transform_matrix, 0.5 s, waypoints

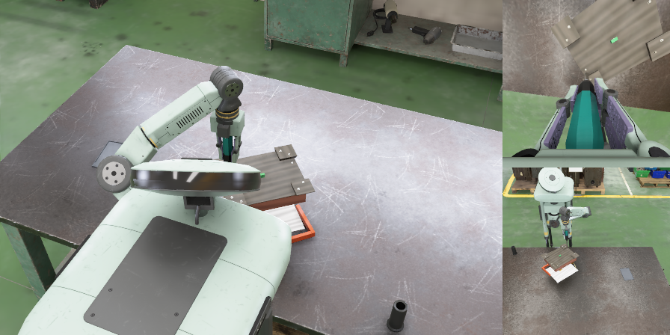R 565 133 343, -1 1 -100, 13 -99 -2, 27. Base. Camera -529 -409 1448, 67 29 -69, 39 -92 -1
matrix: 0.991 0.133 -0.014 0.565 0.133 -0.991 0.014 0.133 -0.012 -0.016 -1.000 0.343; gripper: 0.027
base: 0.000 0.000 0.000

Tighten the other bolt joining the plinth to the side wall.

matrix: 0.464 0.886 -0.005 0.566 0.886 -0.464 -0.005 0.132 -0.007 -0.002 -1.000 0.339; gripper: 0.000
